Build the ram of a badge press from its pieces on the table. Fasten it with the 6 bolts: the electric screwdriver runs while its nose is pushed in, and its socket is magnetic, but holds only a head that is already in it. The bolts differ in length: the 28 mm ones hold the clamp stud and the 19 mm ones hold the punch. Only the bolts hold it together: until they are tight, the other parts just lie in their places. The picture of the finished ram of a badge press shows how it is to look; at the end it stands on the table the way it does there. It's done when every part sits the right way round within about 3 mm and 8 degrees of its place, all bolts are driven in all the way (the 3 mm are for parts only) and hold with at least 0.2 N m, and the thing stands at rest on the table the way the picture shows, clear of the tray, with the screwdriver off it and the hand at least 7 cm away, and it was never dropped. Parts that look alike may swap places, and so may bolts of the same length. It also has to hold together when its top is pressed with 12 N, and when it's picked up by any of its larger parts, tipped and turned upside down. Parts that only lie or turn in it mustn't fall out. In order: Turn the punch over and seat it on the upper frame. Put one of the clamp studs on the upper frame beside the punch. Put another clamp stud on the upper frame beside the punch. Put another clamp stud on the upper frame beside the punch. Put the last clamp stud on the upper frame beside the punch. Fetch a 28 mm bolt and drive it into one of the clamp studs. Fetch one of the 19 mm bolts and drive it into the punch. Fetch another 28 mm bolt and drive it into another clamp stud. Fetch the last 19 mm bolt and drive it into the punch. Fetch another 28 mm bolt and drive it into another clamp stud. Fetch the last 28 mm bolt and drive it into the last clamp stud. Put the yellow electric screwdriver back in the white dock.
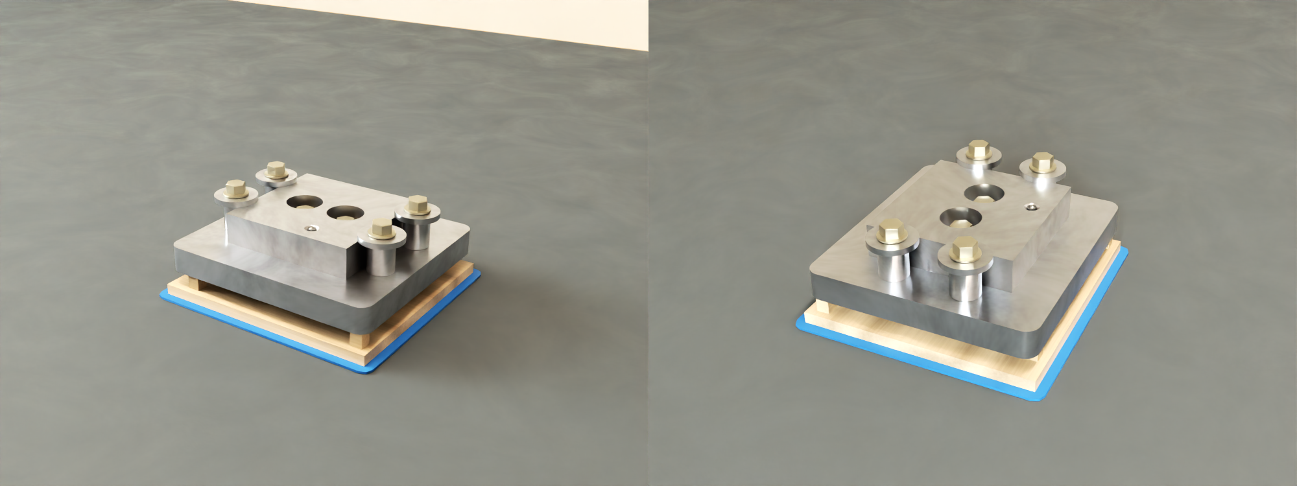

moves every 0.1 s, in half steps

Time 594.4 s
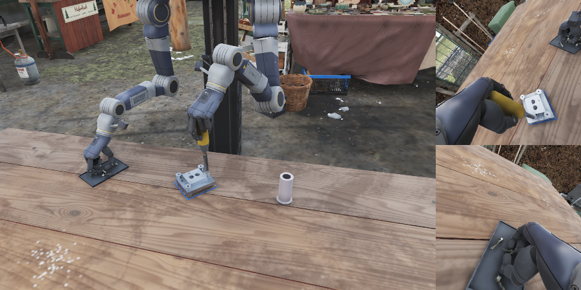C532 R391665471511599489431500428004t518533606i518561608m506543573r490540566l479539559e440620565 L485616450503600501571497570024t515475625i522435625m505436623r490457556l479458551e544615506

hold
Rt499499501
Rt499501501i500499500 Lt502474492
Rt499501500
Rt500503499i501496499m500500498r500501498l500501498
Rt500505497i501494497m500500497r500500497l501500497
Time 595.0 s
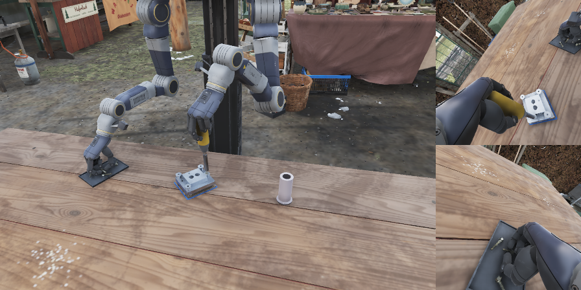C532 R391665470511599489431500428001t518535606i518560607m506543573r490540566l479539559e440620564 L485616450503600501571497570024t514475625i522435625m505436623r490457556l479458551e544615506

Rt500505498m500500497l501500497
Rt500504499m500500497r500500497l501501497
Ri500498500m500500497r500500497l500500498
Rm500500497l500500498
Rt500503499i500497500m500500497r500500497l500500498
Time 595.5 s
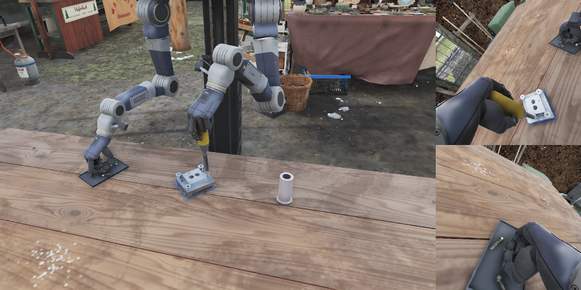C532 R391666471511599489431500428000t518539604i519555606m506543568r490540561l479539555e440620565 L485616450503600501571497570024t514475625i522435625m505436623r490457556l479458551e544615506

Rm500500497l500501498
Rt500504499i500496499m500500497r500501497l500501498
hold
Ri501496499m500501498r500501498l500501499
Rt501505498l500501499
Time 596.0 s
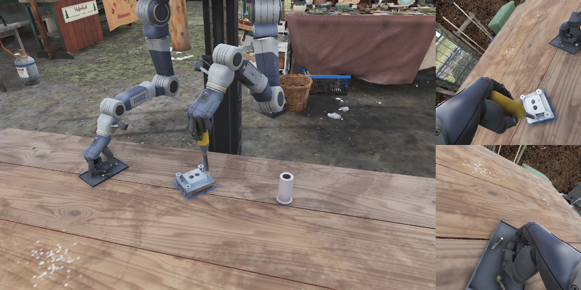C532 R391666471511599489431500428000t518540605i519554606m506543564r490541558l479540552e440620565 L485616450503600501571497570024t514475625i522435625m505436623r490457556l479458551e544615506

Rm500501499r500501499
Rm500501499l500501499
Ri500496498r499501499
Rr499501499
hold
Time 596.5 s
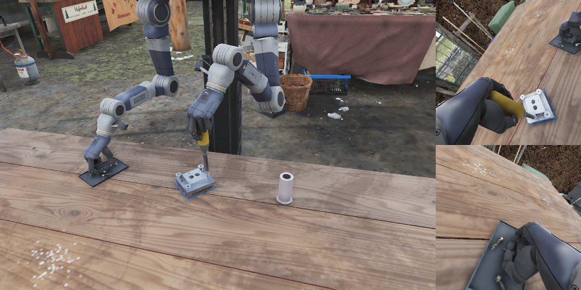C532 R391665471511599489431500428000t518540605i519554606m506545562r490542556l478542551e440620565 L485616450503600501571497570024t514475625i522435625m505436623r490457556l479458551e544615506

hold
hold
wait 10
R502498500
R502494500
R502484500
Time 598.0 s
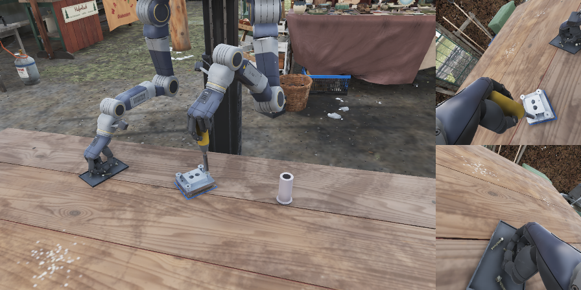C532 R391665471511599489431500428000t518540605i519554607m506545562r490543556l478542551e440620565 L485616450503600501571497570024t514475625i522435625m505436623r490457556l479458551e544615506

R504472500500502500500t501506497
R512464501500508500500
R524462501502516500500
R542468501504528502500
R556474500506540501500i501495498
